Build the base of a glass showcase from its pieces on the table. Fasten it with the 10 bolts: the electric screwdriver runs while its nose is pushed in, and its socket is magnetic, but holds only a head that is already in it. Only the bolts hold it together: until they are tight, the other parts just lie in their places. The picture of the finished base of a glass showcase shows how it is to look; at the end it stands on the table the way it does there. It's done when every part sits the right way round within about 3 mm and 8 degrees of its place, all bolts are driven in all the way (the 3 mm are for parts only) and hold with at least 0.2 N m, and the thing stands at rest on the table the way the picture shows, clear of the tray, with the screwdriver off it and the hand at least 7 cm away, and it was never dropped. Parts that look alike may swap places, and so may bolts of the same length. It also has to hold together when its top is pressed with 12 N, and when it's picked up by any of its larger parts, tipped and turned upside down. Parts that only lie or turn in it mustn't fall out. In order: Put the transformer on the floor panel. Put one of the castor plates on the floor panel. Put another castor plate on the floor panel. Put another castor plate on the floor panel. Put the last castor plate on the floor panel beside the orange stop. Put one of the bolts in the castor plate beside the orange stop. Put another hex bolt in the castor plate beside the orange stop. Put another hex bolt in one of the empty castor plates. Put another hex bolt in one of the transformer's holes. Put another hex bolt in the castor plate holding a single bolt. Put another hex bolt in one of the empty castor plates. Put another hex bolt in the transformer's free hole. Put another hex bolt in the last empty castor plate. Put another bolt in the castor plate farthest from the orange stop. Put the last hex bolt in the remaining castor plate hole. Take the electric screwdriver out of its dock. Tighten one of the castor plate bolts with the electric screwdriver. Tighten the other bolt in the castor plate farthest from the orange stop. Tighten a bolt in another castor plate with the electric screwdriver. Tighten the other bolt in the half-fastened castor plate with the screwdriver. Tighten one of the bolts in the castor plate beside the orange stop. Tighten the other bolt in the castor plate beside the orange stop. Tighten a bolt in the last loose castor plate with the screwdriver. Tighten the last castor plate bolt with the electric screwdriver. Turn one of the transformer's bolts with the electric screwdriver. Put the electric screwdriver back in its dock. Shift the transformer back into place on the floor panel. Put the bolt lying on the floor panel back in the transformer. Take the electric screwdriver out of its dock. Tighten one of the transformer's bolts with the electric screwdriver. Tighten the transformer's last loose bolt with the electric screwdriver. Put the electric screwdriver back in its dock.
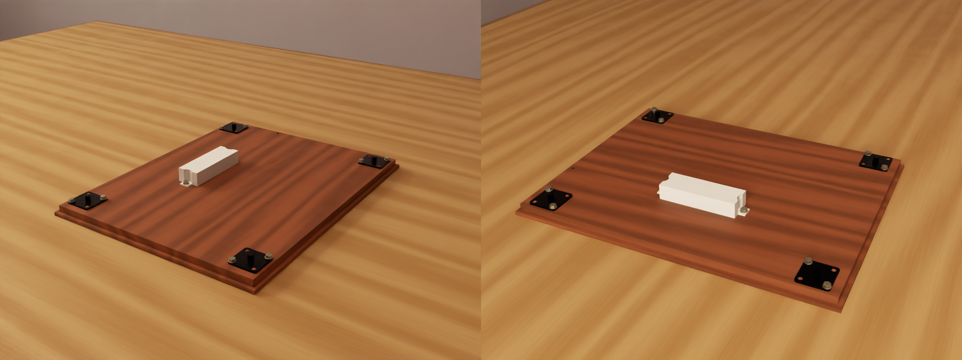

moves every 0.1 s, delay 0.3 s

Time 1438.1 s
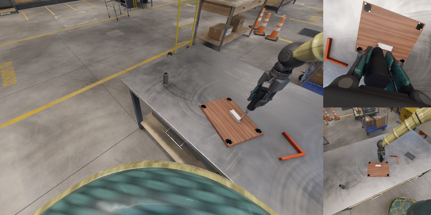C550 R617617359499600499467500595034e630478272

hold
hold
hold
hold
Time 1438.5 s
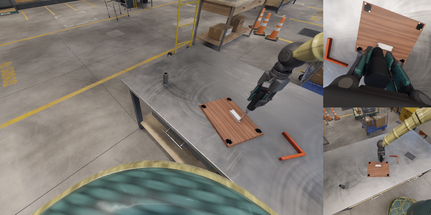C550 R617617359499600499467500595034e630478272

hold
hold
hold
hold
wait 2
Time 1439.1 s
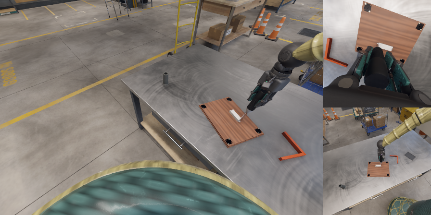C550 R617617359499600499467500595034e630478272

hold
hold
hold
hold
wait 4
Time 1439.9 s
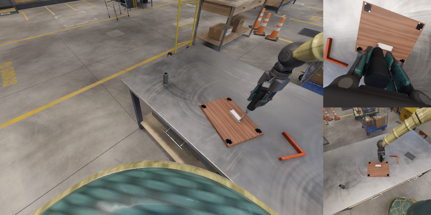C550 R617617359499600499467500595034e630478272

hold
hold
hold
hold
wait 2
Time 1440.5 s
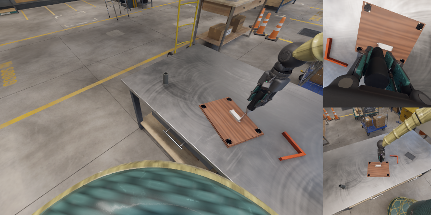C550 R617617359499600499467500595034e630478272

hold
hold
hold
hold
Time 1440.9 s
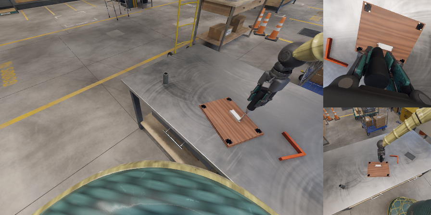C550 R617617359499600499467500595034e630478272

hold
hold
hold
hold
